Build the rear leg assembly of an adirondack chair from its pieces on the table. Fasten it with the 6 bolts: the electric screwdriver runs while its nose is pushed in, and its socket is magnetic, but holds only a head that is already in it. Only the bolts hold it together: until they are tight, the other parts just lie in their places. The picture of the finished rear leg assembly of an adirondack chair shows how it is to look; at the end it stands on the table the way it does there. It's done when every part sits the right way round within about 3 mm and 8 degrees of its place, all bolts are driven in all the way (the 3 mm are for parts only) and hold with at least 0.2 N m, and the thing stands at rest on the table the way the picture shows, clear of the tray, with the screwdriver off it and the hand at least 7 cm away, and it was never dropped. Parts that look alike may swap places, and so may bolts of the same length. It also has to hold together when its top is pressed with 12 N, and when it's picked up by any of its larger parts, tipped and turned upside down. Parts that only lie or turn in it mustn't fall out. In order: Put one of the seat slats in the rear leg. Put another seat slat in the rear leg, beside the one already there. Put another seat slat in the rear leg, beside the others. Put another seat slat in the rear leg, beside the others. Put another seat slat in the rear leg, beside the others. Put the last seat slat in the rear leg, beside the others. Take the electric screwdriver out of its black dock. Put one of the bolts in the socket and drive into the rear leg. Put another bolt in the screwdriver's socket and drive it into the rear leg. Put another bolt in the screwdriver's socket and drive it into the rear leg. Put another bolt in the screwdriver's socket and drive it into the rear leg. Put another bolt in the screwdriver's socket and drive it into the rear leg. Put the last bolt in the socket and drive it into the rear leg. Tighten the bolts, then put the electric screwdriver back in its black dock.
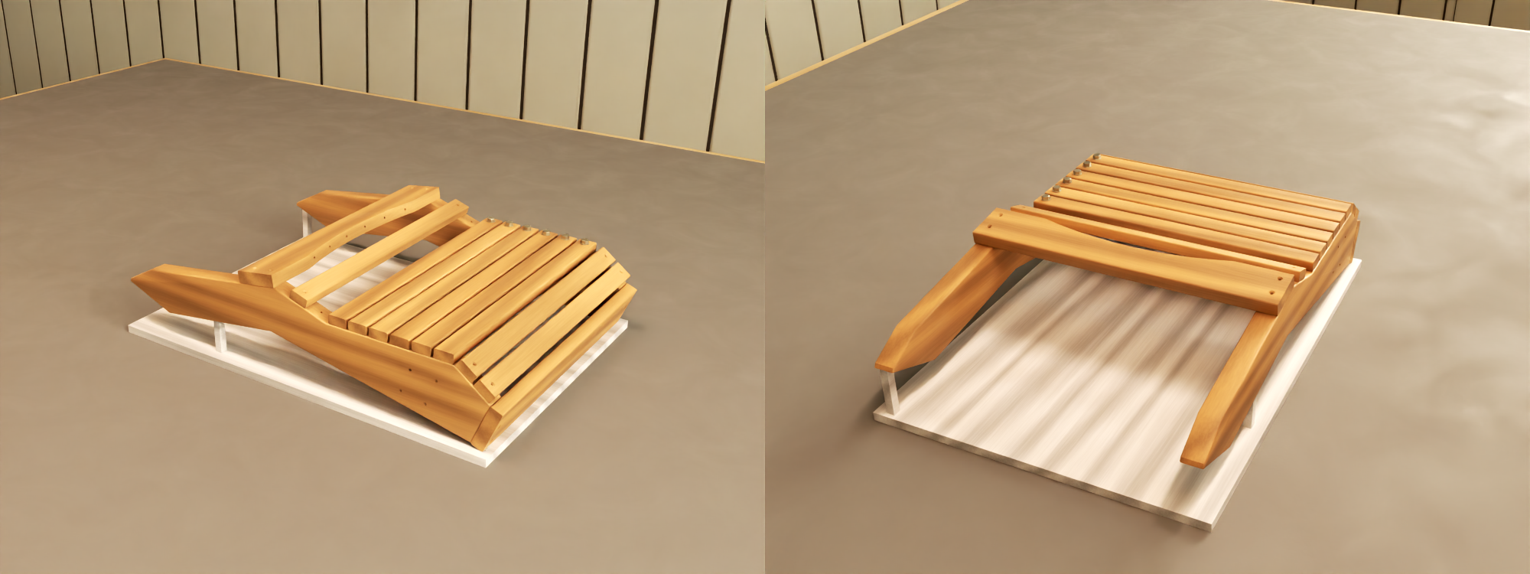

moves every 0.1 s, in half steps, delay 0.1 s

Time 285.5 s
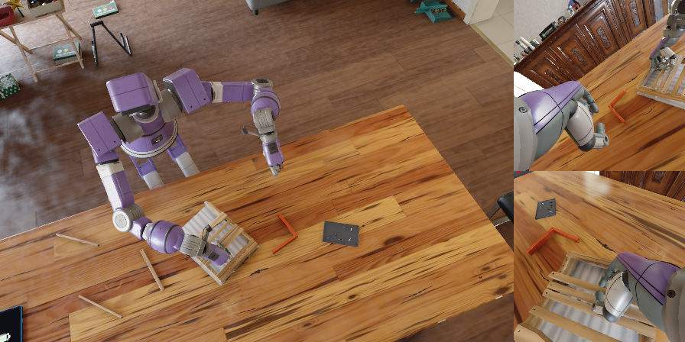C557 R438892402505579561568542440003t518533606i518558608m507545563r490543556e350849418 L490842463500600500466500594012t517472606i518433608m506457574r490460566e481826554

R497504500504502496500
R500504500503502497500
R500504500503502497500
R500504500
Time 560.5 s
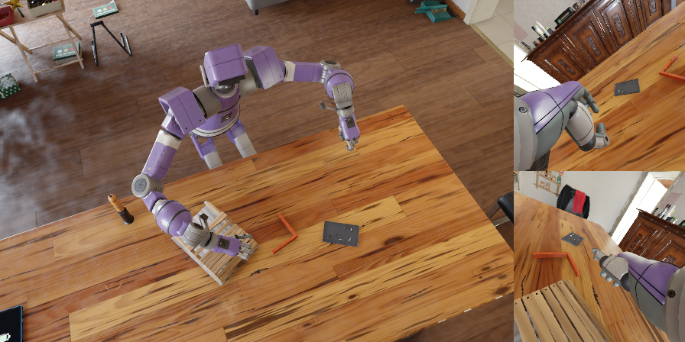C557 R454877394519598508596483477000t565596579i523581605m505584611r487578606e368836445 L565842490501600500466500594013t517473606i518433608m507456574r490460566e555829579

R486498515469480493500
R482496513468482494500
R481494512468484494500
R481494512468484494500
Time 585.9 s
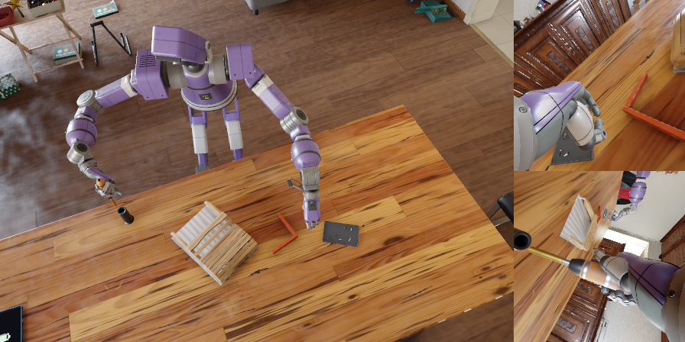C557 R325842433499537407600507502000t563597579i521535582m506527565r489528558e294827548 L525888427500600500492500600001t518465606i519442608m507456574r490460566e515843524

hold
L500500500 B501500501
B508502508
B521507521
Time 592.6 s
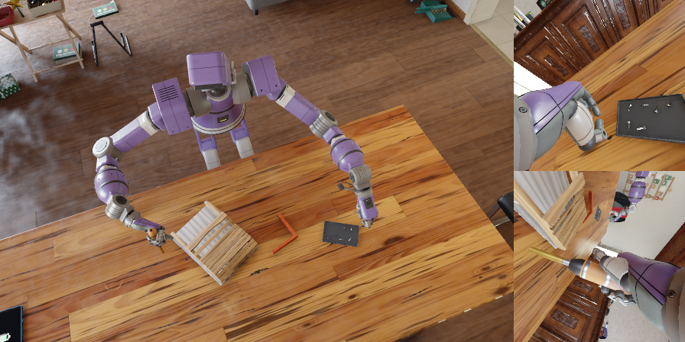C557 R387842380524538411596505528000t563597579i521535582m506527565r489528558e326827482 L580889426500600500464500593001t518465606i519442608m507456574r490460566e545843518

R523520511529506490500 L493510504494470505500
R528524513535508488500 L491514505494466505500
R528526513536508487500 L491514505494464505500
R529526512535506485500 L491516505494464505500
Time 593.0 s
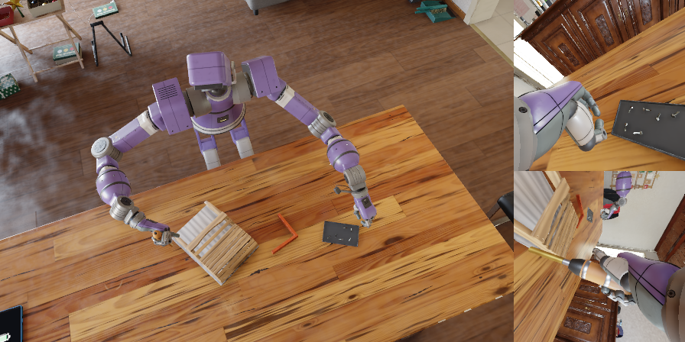C557 R392848382523555420597491522000t563597579i521535582m506527565r489528558e326824479 L578891427497600495442502582001t518465606i519442608m507456574r490460566e543848521

R529526512535506485500 L491516505494462505500
R529528512536506487500 L491516505496462504500
R526526511536506487500 L488514505496464504500
R529526512536506487500 L490514506494464505500
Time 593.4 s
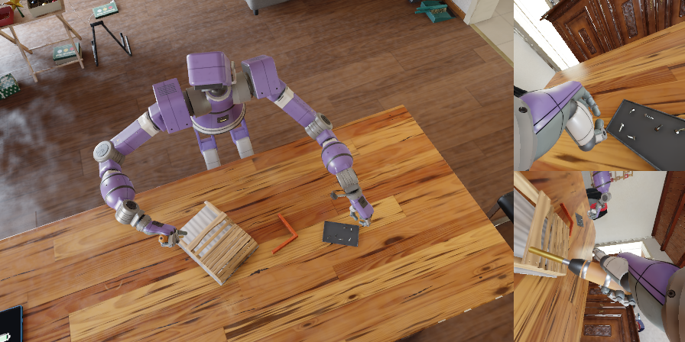C557 R398855385527571435596477514000t563597579i521535582m506527564r489528558e329827476 L577894428496599490423503564001t518465606i519442608m507456574r490460566e540852521

R533526513535508488500 L490516506494464505500
R540526518536506489500i500500492 L491514505494462505500
R548524521537506494500r500503495 L488514505496462504500
R553524520537506496500e521508473 L490516506496464504500
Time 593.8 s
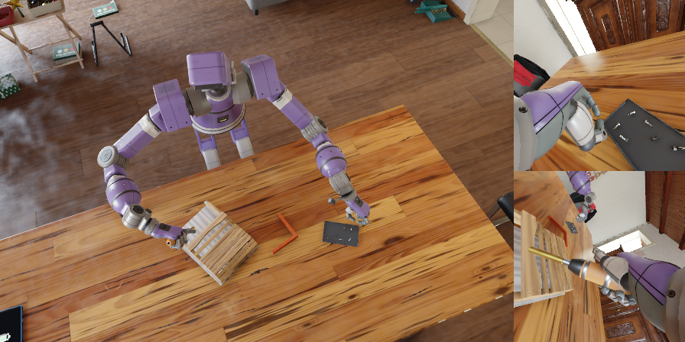C557 R406861389530583453595467502000t563597579i521535582m506527564r489528558e333830472 L574897429495599484409502541001t518465606i519442608m507456574r490460566e535856520

R557524522539506495500 L490516506496464504500
R557524522537504494500 L491514505496468504500
R558526523537504494500 L494512502497476503500
R555528523539504495500 L496514501499486501500
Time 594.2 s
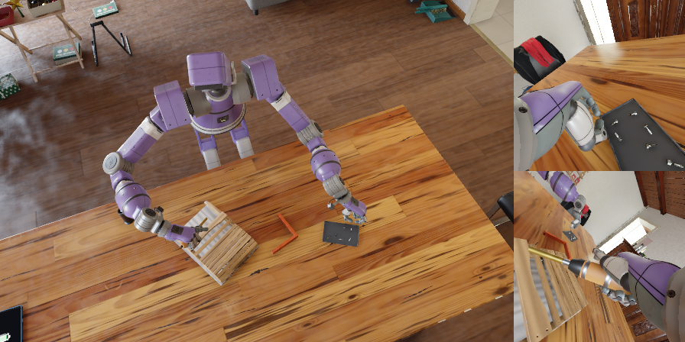C557 R417866394531591472593465491000t563597579i521535582m506527564r489528558e337832468 L573900430496598480402501521001t518465606i519442608m507456574r490460566e532859519

R555526523539506495500 L499518501
R558522523538506498500 L499518501
R561520523537506502500
R562514525535506506500
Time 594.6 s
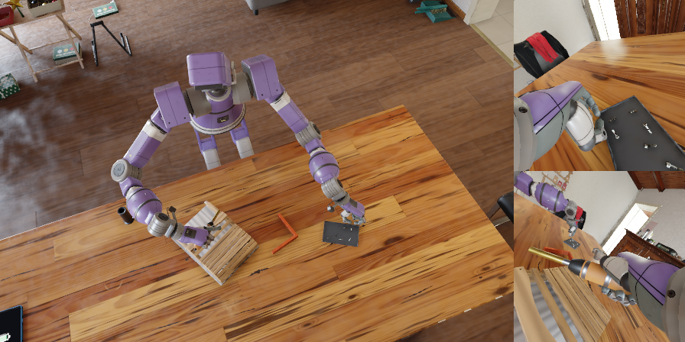C557 R429872399533594497592467478000t563597579i521535582m506527564r489528558e345837462 L572903430497598480401500517001t518465606i519442608m507456574r490460566e530860518

R565512528535506509500e541502468
R566510529535506512500
R568510528535506512500 L500502500
R569510530535506512500 L500502500
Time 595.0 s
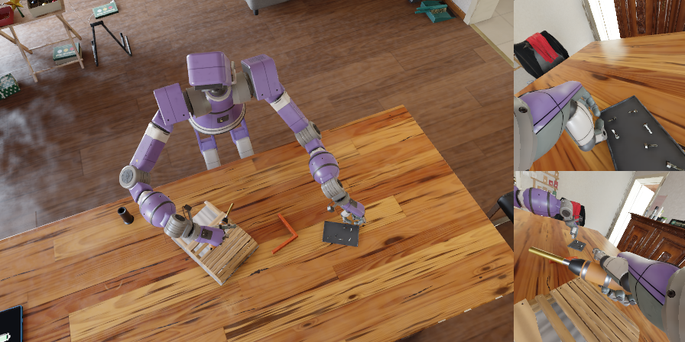C557 R442875406527594519593480468000t563597579i521535582m506527564r489528558e354838456 L572903430497598480402500517001t518465606i519442608m507456574r490460566e530860518

R568510528535508512500
R565510528532510515500
R562508528529512520500
R559506525523512525500
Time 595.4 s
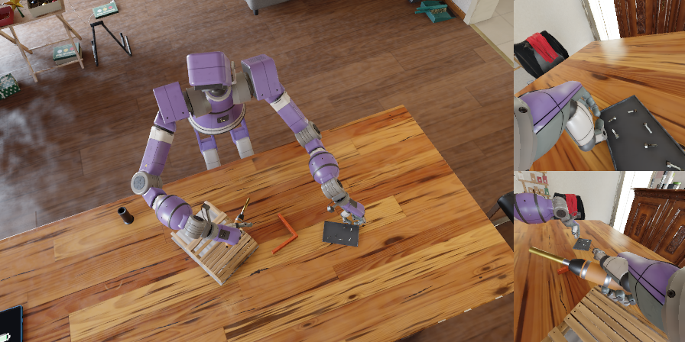C557 R455877413520589540591498459000t563597579i521535582m506527564r489528557e366840450 L572903430497598480402500517001t518465606i519442608m507456574r490460566e530860518

R558506523518514527500
R559506525520514528500
R557504525520514528500e564482478
R557504522517516528500
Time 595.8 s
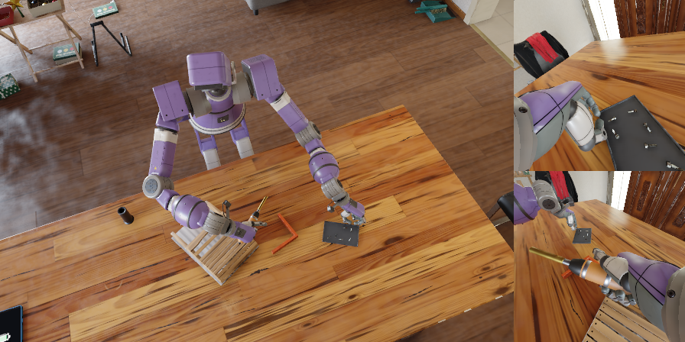C557 R467879418507585552585522452000t563597579i521535582m506527564r489528557e379839445 L572903430497598480402500517001t518465606i519442608m507456574r490460566e530860518

R549508516511518528500
R545510511506520527500r499503495
R538514506500524527500
R534516502494524527500
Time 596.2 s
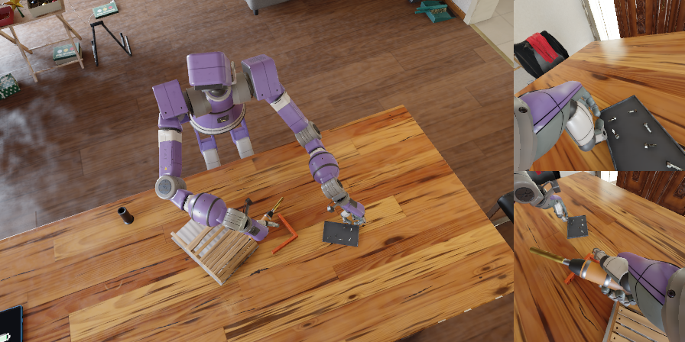C557 R477881422498581558571542444000t563597579i521535582m506527564r489528557e392835442 L573903430497598480402500517001t518465606i519442608m507456574r490460566e530860518

R531516499491524526500
R531514499491524526500
R531516499493524528500
R530516500493522525500
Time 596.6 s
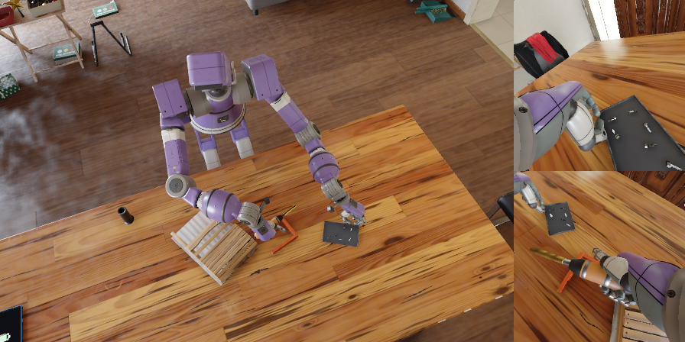C557 R483884422492583556551551431000t563597579i521535582m506527564r489528557e403833441 L573903430497598480402500517001t518465606i519442608m507456574r490460566e530860518

R524512500493518519500
R513506499495512512500
hold
hold
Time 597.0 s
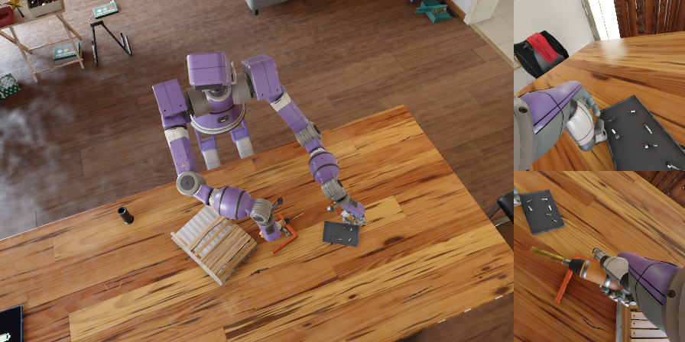C557 R487887422488583554536554424000t563597579i521535582m506527564r489528557e413831443 L573903430497598480402500517001t518465606i519442608m507456574r490460566e530860518

hold
hold
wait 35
L498504486499508501500
L496512469499516501500
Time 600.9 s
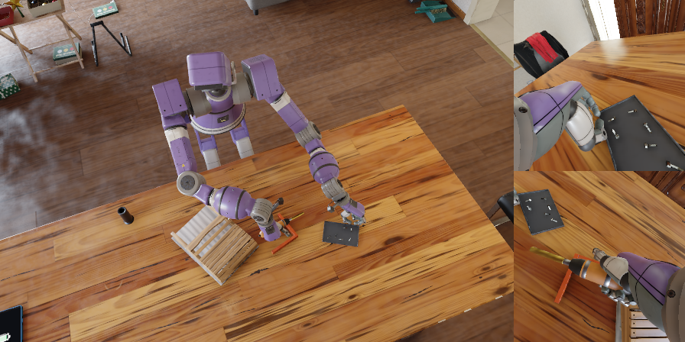C557 R487887422488583554536554424000t563597579i521535582m506527564r489528557e414830443 L573903430497598480402500518001t518465606i519442608m507456574r490460566e530860518

L495518470500514500500
R500500500 L497520484
L500514497500502500500
hold
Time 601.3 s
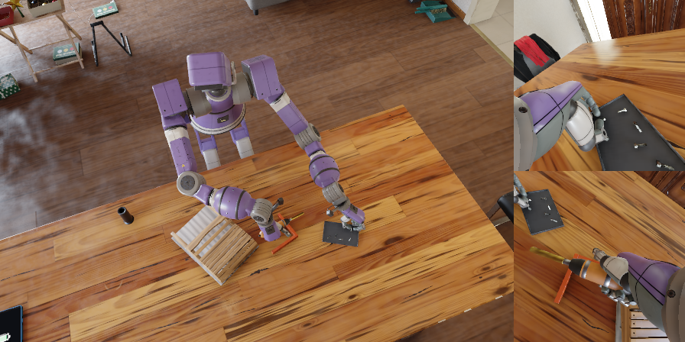C557 R487887422488583554536554424000t563597579i521535582m506527564r489528557e414831443 L572907425495598480403500525001t518465606i519442608m507456574r490460566e529859514

hold
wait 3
L500504500499500499500
L500508500
hold
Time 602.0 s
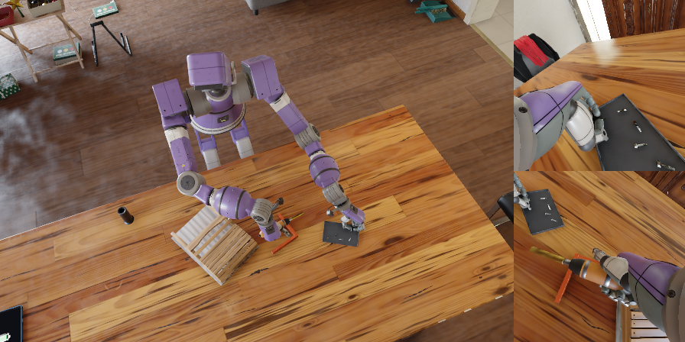C557 R487887422488583554536554424000t563597579i521535582m506527564r489528557e414831443 L572907425495598480403500526001t518465606i519442608m507456574r490460566e529859514

L500504500
L499506501
L499508501
hold
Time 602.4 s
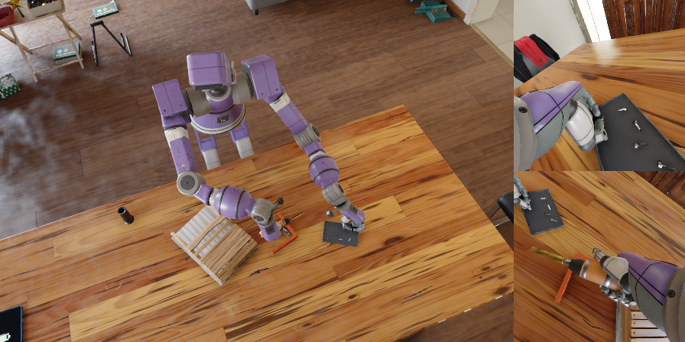C557 R487887422488583554536554424000t563597579i521535582m506527564r489528557e414831443 L572908425495598479403501526001t518465606i519442607m507456574r490460566e528859515

Li499499501
hold
R501498499 Lt500496501i500503501
Lt500495501i500504501
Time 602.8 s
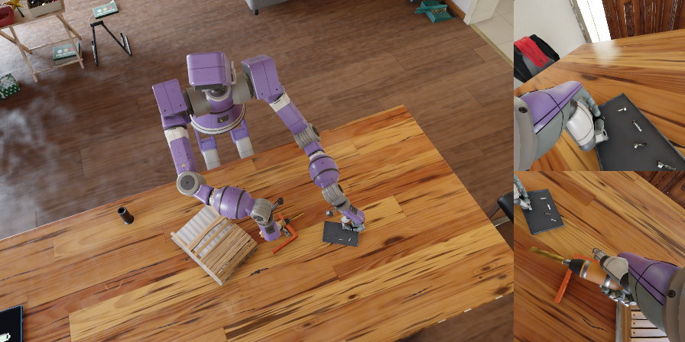C557 R487887422488583554536554424000t563597579i521535582m506527564r489528557e414831443 L572908425496598479403501526001t518465606i518442607m507456574r490460566e528859515

L499506501t500496500i501505500
Lt500496500i501506500
Li501505499
Lt500497500
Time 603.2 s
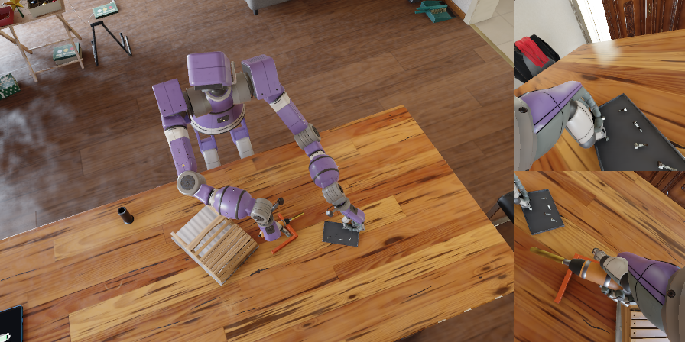C557 R487887422488583554536554424000t563597579i521535582m506527564r489528557e414831443 L572908425496598479403501526000t518461606i519446608m507456574r490460566e529859515

Lt500500499
Lt500498498i500504498m500500498r500500498
Lt500497497m500500497r500500497
Li501504498m500500497
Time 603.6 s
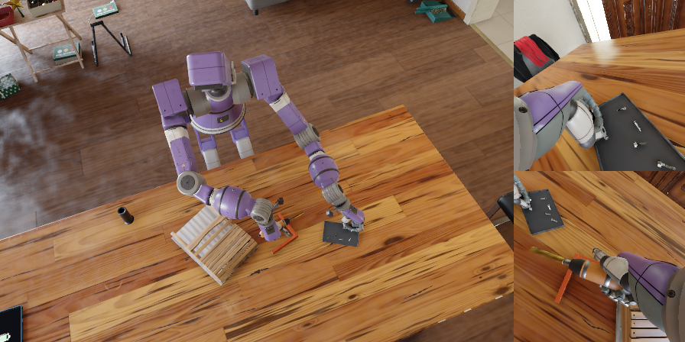C557 R487887422488583554536554424000t563597579i521535582m506527564r489528557e414831443 L572908425495598479403501526000t518460606i519448608m507456574r490460566e528859515

L500500500m500500497r500500497
L500492500t501496498m500500497r500500497
L500480500t501495498m500500497
L501466501i500504497m500500497r500500497
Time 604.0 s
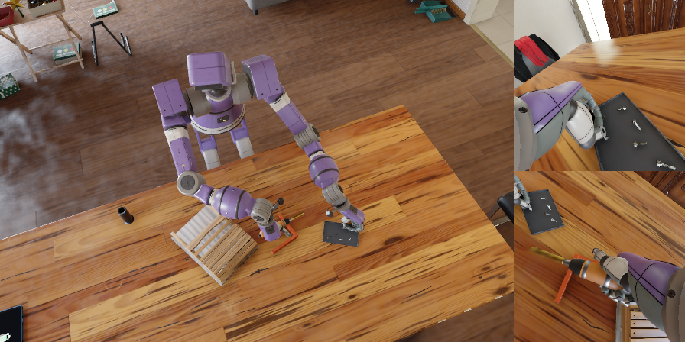C557 R487887422488583554536554424000t563597579i521535582m506527564r489528557e414831443 L572908425495598479403501526000t517461606i520448608m507456570r490460562e528859514

L501470501m500500497
L500484500m500500497r500499497
Lm500500497
Lm500500497r500499498
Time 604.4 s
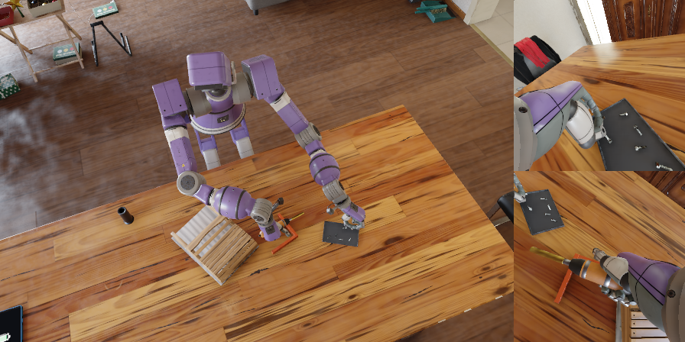C557 R487887422488583554536554424000t563597579i521535582m506527564r489528557e414831443 L572903425495598479403501526000t518460606i519448608m507456566r490459559e530859515

Lm500499498r500499499
Lm500499498r500499499
Lr500499499
Lr500499499
hold
Li501505497
hold
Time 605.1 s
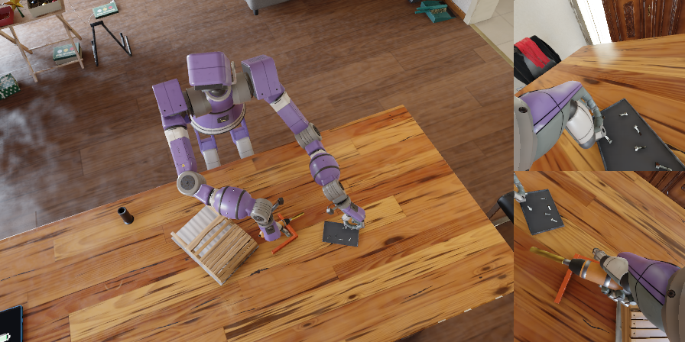C557 R487887422488583554536554424000t563597579i521535582m506527564r489528557e414831443 L572903425495598479403501526000t518460606i519448608m507455563r490457556e530859515

hold
hold
hold
hold
hold
hold
Lt500496498
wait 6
L497498503t501495497i502506496m500500501
L486494505495506497500t501491495i502509493r500500501
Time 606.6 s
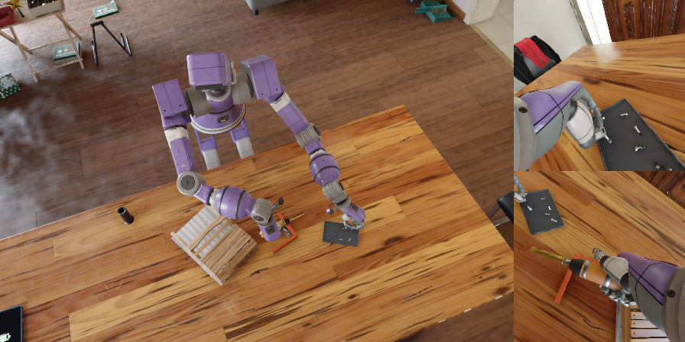C557 R487887422488583554536554424000t563597579i521535582m506527564r489528557e414831443 L572903425495598479403501526000t517460606i519448608m507455563r490457556e530859515

L470490511489512494500t501490495i502510493
L454486517484520491500
L444482521482524489500i502511493m500500499
L438480523481526488500r500500499
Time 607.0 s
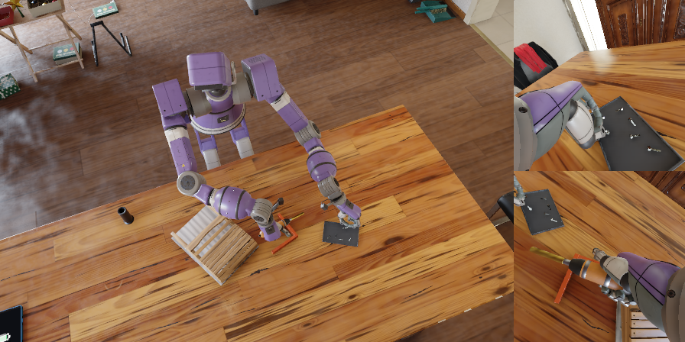C557 R487887422488583554536554424000t563597579i521535582m506527564r489528557e414831443 L566901427497596473406507533000t517460606i519448608m507455563r490457557e529862522

L436478522478526487500t502490494
L436480522478528487500
L436480522478528487500e503506570
L438480523478528487500
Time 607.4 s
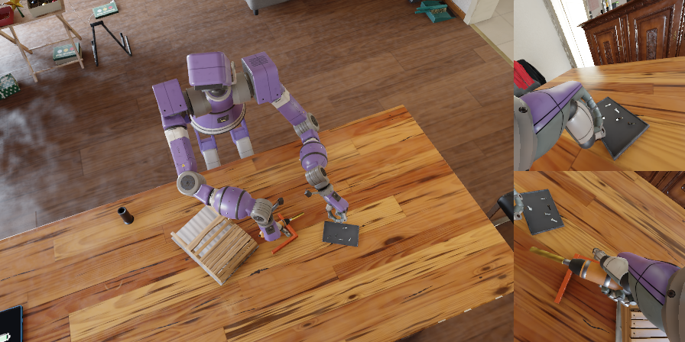C557 R487887422488583554536554424000t563597579i521535582m506527564r489528557e414831443 L553896431500592460415521548000t517460606i519448608m507455562r490457556e529867538

L439480522479526489500
L439480522479528489500
L441480521478528487500
L442480519478526487500
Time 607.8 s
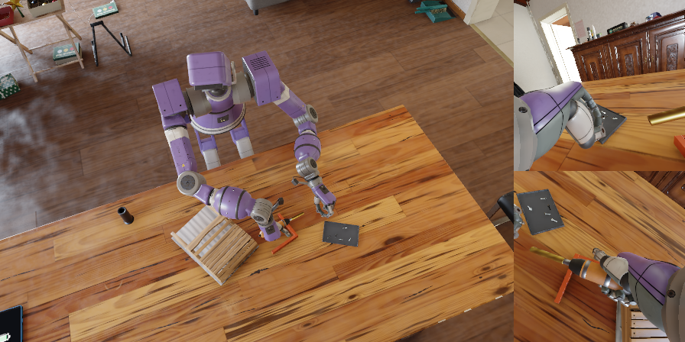C557 R487887422488583554536554424000t563597579i521535582m506527564r489528557e414830443 L541892435499585447428536559000t517460606i519448608m507455562r490457556e528867550

L444482518479524489500
L455486510486518494500
L467490502490512495500
L478492493
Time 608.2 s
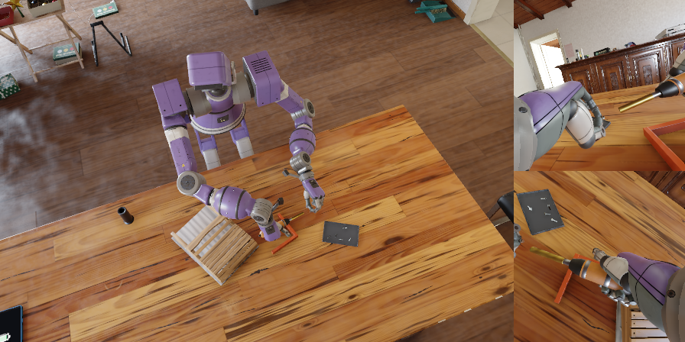C557 R487887422488583554536554424000t563597579i521535582m506527564r489528557e414830443 L529887438496577436443551564000t517460606i519448608m507455562r490457556e525868559

L482494492
L489496494
hold
hold
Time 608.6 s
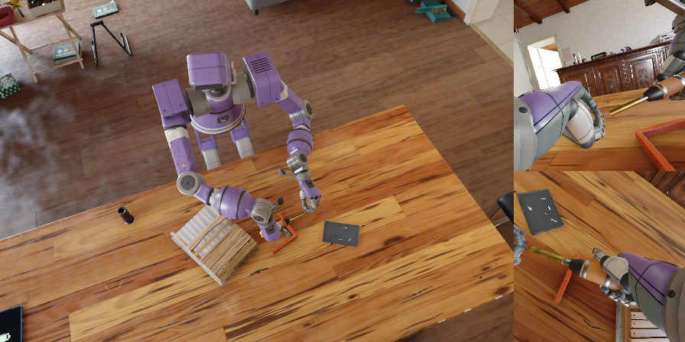C557 R487887422488583554536554424000t563597579i521535582m506527564r489528557e414830443 L525886436495576435444552564000t517460606i519448608m507455562r490457556e524869558

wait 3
Lt502490495
hold
Li502511492
hold
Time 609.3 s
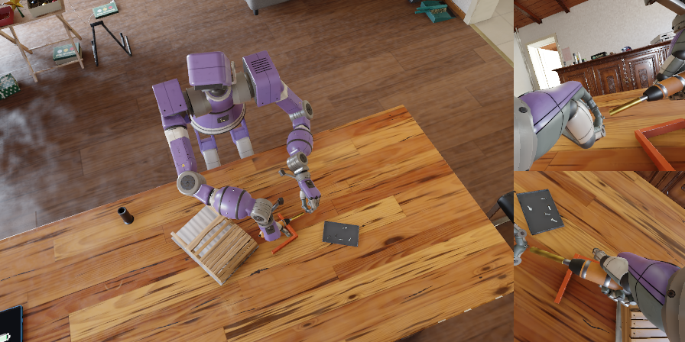C557 R487887422488583554536554424000t563597579i521535582m506527564r489528557e414830443 L526886436495576435444552564000t517460606i519448608m507455562r490457556e524869558

hold
hold
hold
hold
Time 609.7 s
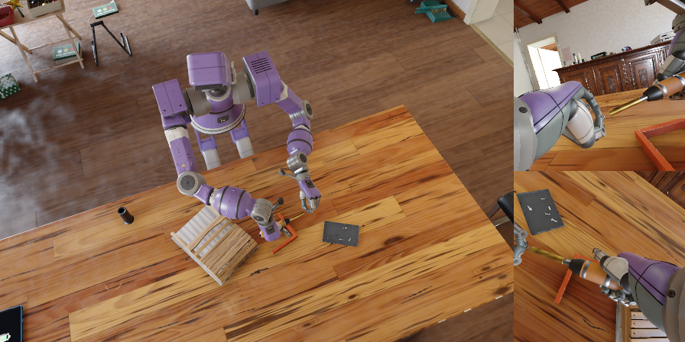C557 R487887422488583554536554424000t563597579i521535582m506527564r489528557e414830443 L526886436495576435444552564000t518460607i520448608m507455562r490457556e524869558

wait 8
Li501511491
hold
hold
hold
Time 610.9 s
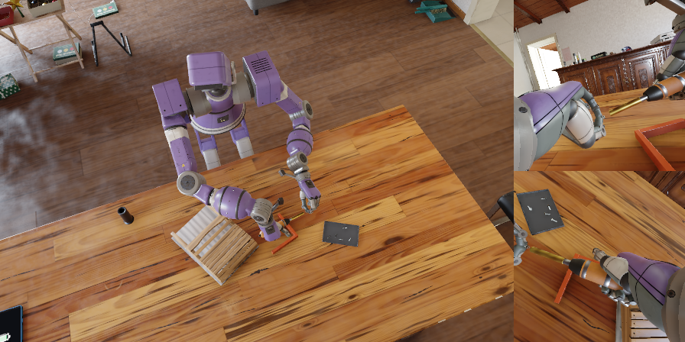C557 R487887422488583554536554424000t563597579i521535582m506527564r489528557e414830443 L526886436495576435444552564000t518460607i520448608m507455562r490457556e524869558

hold
hold
Lt502490495
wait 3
L497498500
L492494497
L488492495
L490492495e503500492
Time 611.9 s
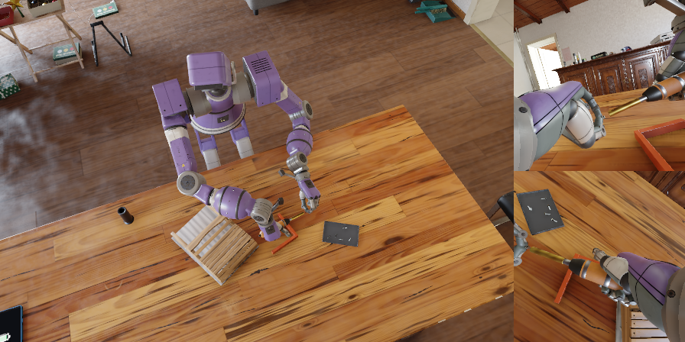C557 R487887422488583554536554424000t563597579i521535582m506527564r489528557e414830443 L525886436495576435444552564000t518460607i520448608m507455562r490457556e524870558

L493496495
L495498497
hold
L496498498
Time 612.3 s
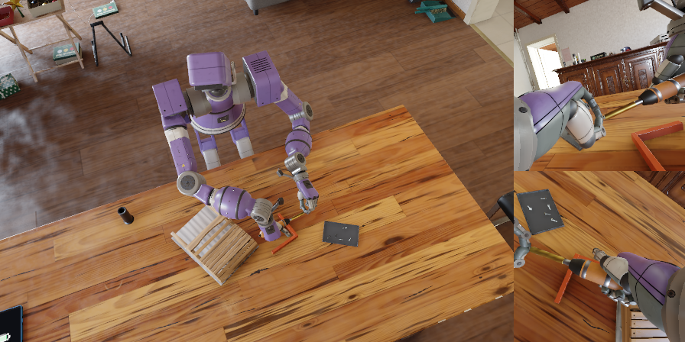C557 R487887422488583554536554424000t563597579i521535582m506527564r489528557e414831443 L523885435495576435444552564000t518460607i520448608m507455562r490457556e524870557

L496498498
L497498497
L499500499
L499500499
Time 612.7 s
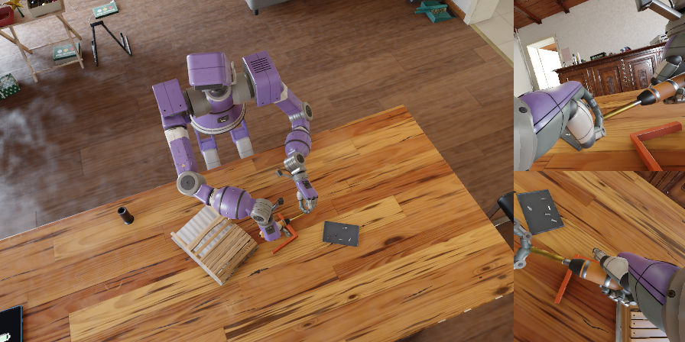C557 R487887421488583554536554424000t563597579i521535582m506527564r489528557e414831443 L523885435495576435444552564000t518460607i520448608m507455562r490457556e523870556

hold
L500498500
L499498501
hold
L497500500t503490495
L499502499
hold
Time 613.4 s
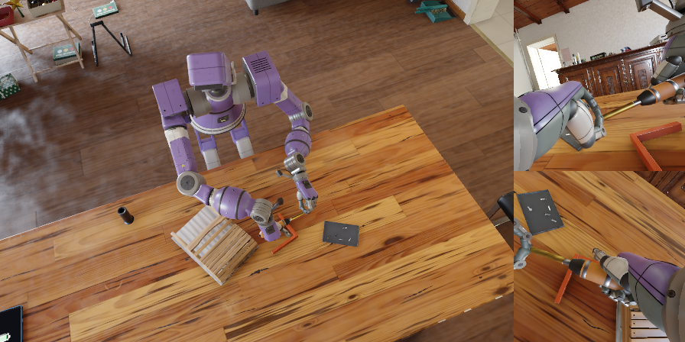C557 R487887421488583554536554424000t563597579i521535582m506527564r489528557e413831443 L522885435495576435444552564000t518460607i520448608m507455562r490457556e523870556

L500500497
L500498497
L497498497
L496496498
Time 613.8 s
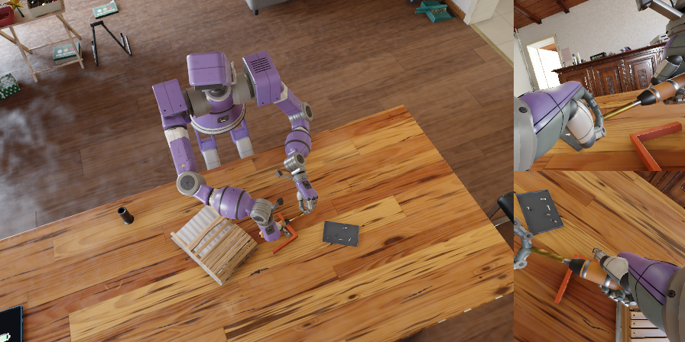C557 R487887421488583554536554424000t563597579i521535582m506527563r489528557e413831443 L523885434495576435444552564000t518460607i520448608m507455562r490457556e523870556

L492496497
L490496495
L490496495i502511491
L492496494
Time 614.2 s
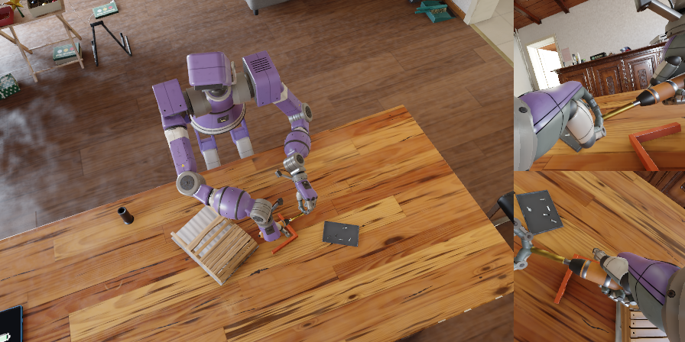C557 R487887421488583554536554424000t563597579i521535582m505527563r489528557e413831443 L522884434495576435444552564000t518460607i520448608m507455562r490457556e523871555

L490496495
hold
hold
hold
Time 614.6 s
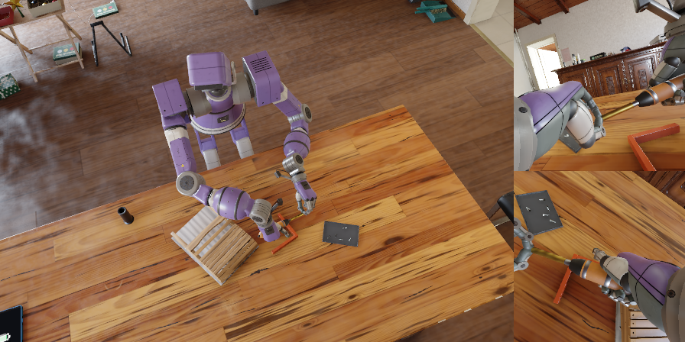C557 R486887421489583554536554424000t563597579i521535582m505527563r488528557e413831443 L521884434495576435444552564000t517460607i519448608m507455562r490457556e523871555

hold
L496496498
L495496497
hold
